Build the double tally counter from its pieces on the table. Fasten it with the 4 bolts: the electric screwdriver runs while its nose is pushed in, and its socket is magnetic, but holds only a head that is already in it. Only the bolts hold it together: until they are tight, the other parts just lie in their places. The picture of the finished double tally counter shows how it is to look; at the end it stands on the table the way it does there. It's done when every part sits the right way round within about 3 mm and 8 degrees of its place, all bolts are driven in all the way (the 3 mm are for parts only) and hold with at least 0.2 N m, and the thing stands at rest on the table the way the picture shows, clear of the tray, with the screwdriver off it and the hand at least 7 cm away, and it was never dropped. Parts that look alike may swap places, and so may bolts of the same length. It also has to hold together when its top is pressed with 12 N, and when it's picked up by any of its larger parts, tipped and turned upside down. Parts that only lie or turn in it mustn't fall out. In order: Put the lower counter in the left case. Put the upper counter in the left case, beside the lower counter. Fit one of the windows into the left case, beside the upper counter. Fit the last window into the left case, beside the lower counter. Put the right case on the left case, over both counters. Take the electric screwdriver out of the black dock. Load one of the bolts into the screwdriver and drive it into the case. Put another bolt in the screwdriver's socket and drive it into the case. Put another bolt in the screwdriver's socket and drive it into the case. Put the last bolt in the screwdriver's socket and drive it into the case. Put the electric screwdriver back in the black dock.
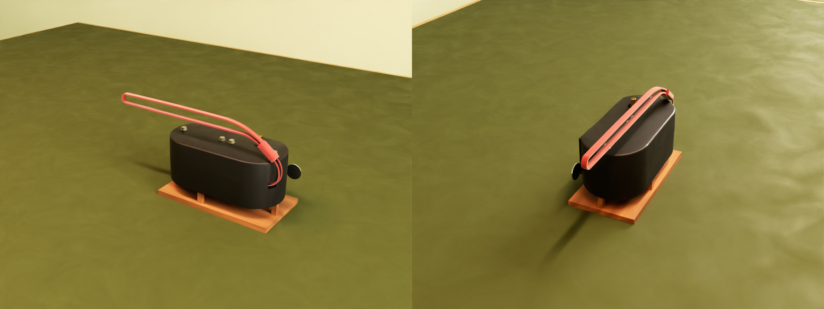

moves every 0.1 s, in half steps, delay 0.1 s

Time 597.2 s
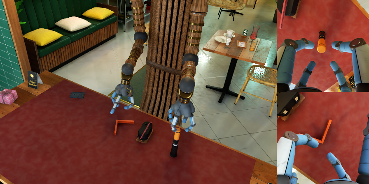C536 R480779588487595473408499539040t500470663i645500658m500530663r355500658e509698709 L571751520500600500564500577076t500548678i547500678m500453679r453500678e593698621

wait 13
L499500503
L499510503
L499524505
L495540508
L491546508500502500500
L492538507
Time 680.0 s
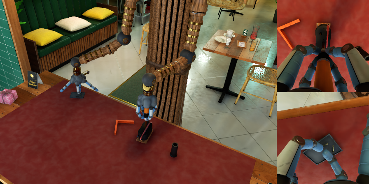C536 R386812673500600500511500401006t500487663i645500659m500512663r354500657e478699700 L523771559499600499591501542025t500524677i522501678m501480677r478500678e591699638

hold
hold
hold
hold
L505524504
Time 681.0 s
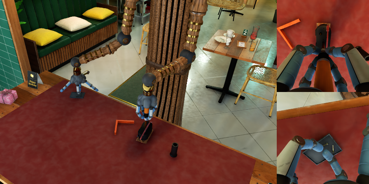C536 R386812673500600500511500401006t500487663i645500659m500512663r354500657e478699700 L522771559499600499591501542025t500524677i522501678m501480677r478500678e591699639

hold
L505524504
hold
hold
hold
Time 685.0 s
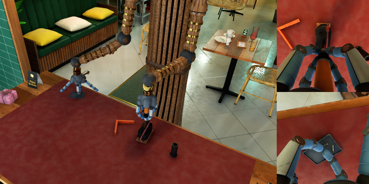C536 R386812673500600500511500401006t500487663i645500659m500512663r354500657e478699700 L522771559499600499591501542025t500524677i522501678m501480677r478499677e591699638

hold
L505522504
hold
hold
hold
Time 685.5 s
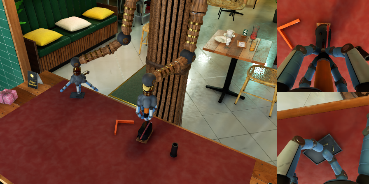C536 R386812673500600500511500401006t500487663i645500659m500512663r354500657e478699700 L522771559499600499591501542025t500524677i522501678m501480677r478499677e591699638

hold
hold
hold
hold
hold
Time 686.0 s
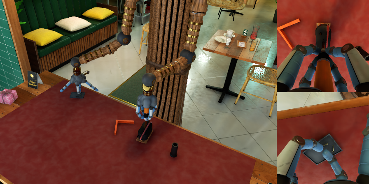C536 R386812673500600500511500401006t500487663i645500659m500512663r354500657e478699700 L522771559500600499591501542025t500524677i522501678m501480677r478499677e591699638

hold
hold
hold
hold
hold
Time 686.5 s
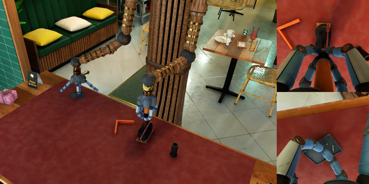C536 R386812673500600500511500401006t500487663i645500659m500512663r354500657e478699700 L522771559500600499591501542025t500524677i522501678m501480677r478499677e591699638

L506524506
hold
L506522506
hold
hold
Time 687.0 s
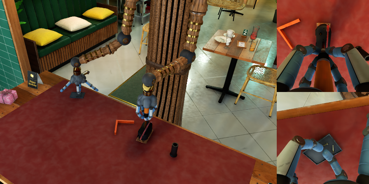C536 R386812673500600500511500401006t500487663i645500659m500512663r354500657e478699700 L522771559499600499591501542025t500524677i522501678m501480677r478499677e591699639

hold
hold
hold
hold
hold
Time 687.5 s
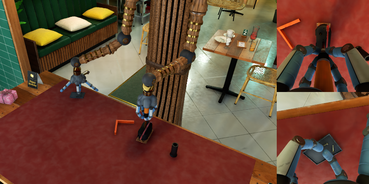C536 R386812673500600500511500401006t500487663i645500659m500512663r354500657e478699700 L522771559499600499591501542025t500524677i522501678m501480677r478499677e591699639

hold
hold
hold
hold
hold
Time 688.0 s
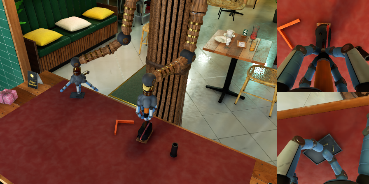C536 R386812673500600500511500401006t500487663i645500659m500512663r354500657e478699700 L522771559499600499591501542025t500524677i522501678m501480677r478499677e591699639

hold
hold
L507524503
hold
L506522506
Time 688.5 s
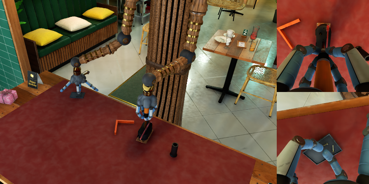C536 R386812673500600500511500401006t500487663i645500659m500512663r354500657e478699700 L522771559499600499591501542025t500524677i522501677m501480677r478499677e591699639

L506522506
hold
hold
hold
hold
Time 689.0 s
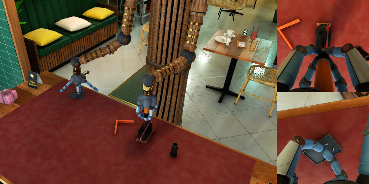C536 R386812673500600500511500401006t500487663i645500659m500512663r354500657e478699700 L522771559499600499591501542025t500524677i522501677m501480677r478499677e591699639

hold
hold
hold
hold
hold
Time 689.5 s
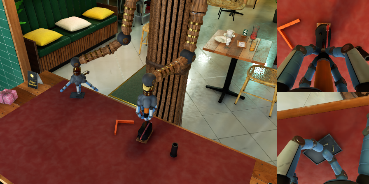C536 R386812673500600500511500401006t500487663i645500659m500512663r354500657e478699700 L522771559499600499591501542025t500524677i522501677m501480677r478499677e591699639

hold
hold
hold
L505524504
hold
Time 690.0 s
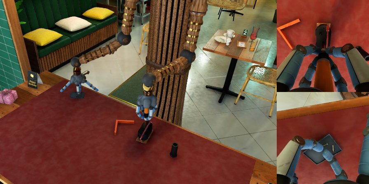C536 R386812673500600500511500401006t500487663i645500659m500512663r354500657e478699700 L522771559499600499591501542025t500524677i522501677m501480677r478499677e591699639

L506522506
hold
hold
hold
hold
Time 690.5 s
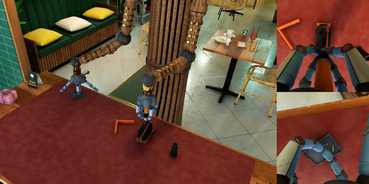C536 R386812673500600500511500401006t500487663i645500659m500512663r354500657e478699700 L522771559499600499591501542025t500524677i522501677m501480677r478499677e591699639

hold
hold
L507524503
hold
L506522506
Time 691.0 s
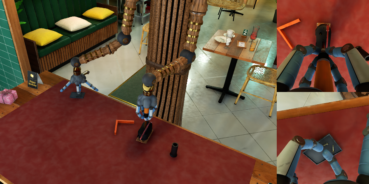C536 R386812673500600500511500401006t500487663i645500659m500512663r354500657e478699700 L522771559499600499591501542025t500524677i522501677m501480677r478499677e591699639

L506522506
hold
hold
hold
hold
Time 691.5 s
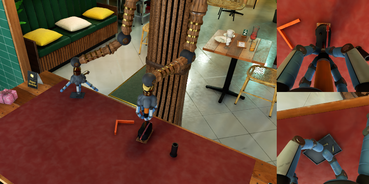C536 R386812673500600500511500401006t500487663i645500659m500512663r354500657e478699700 L522771559499600499591501542025t500524677i522501677m501480677r478499677e591699639

hold
hold
hold
hold
hold
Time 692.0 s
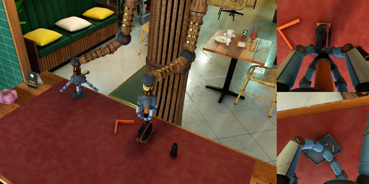C536 R386812673500600500511500401006t500487663i645500659m500512663r354500657e478699700 L522771559499600499591501542025t500524677i522501677m501480677r478499677e591699639

hold
hold
hold
L505524504
hold
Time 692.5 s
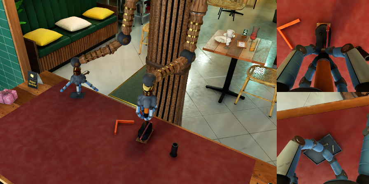C536 R386812673500600500511500401006t500487663i645500659m500512663r354500657e478699700 L522771559499600499591501542025t500524677i522501677m501480677r478499677e591699639

hold
L506522506
hold
hold
L508524505
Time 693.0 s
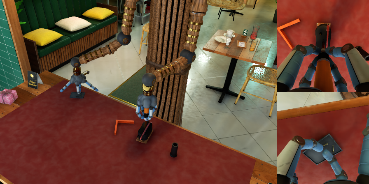C536 R386812673500600500511500401006t500487663i645500659m500512663r354500657e478699700 L522771559499600499591501542025t500524677i522501677m501480677r478499677e591699639

hold
hold
hold
hold
hold
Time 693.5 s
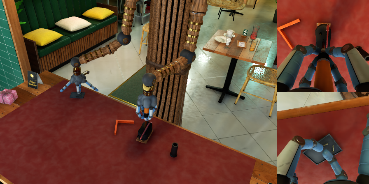C536 R386812673500600500511500401006t500487663i645500659m500512663r354500657e478699700 L522771559499600499591501542025t500524677i522501677m501480677r478499677e591699639

hold
hold
hold
hold
hold
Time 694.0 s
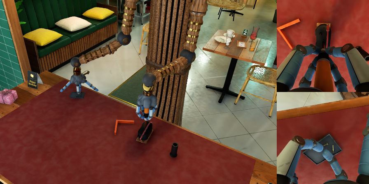C536 R386812673500600500511500401006t500487663i645500659m500512663r354500657e478699700 L523771559499600499591501542025t500524677i522501677m501480677r478499677e591699639

hold
hold
hold
hold
hold
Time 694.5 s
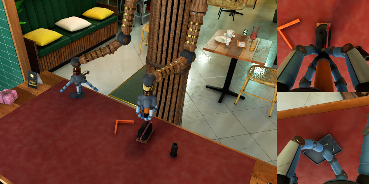C536 R386812673500600500511500401006t500487663i645500659m500512663r354500657e478699700 L523771559499600499591501542025t500524677i522501677m501480677r478499677e591699639

hold
hold
hold
hold
hold
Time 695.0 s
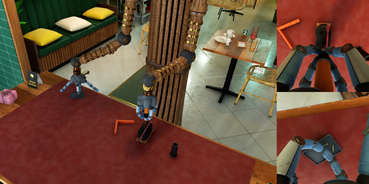C536 R386812673500600500511500401006t500487663i645500659m500512663r354500657e478699700 L523771559499600499591501542025t500524677i522501677m501480677r478499677e591699639

hold
hold
hold
hold
hold
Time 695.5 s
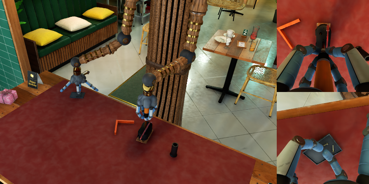C536 R386812673500600500511500401006t500487663i645500659m500512663r354500657e478699700 L523771559499600499591501542025t500524677i522501677m501480677r478499677e591699639

hold
hold
hold
hold
hold
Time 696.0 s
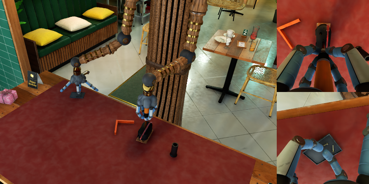C536 R386812673500600500511500401006t500487663i645500659m500512663r354500657e478699700 L523771559499600499591501542025t500524677i522501677m501480677r478499677e591699639

hold
hold
hold
hold
hold
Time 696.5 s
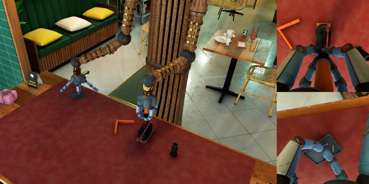C536 R386812673500600500511500401006t500487663i645500659m500512663r354500657e478699700 L522771559499600499591501542025t500524677i522501677m501480677r478499677e591699639

hold
hold
hold
hold
hold
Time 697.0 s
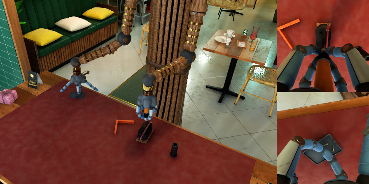C536 R386812673500600500511500401006t500487663i645500659m500512663r354500657e478699700 L522771559499600499591501542025t500524677i522501677m501480677r478499677e591699639

hold
hold
hold
hold
hold
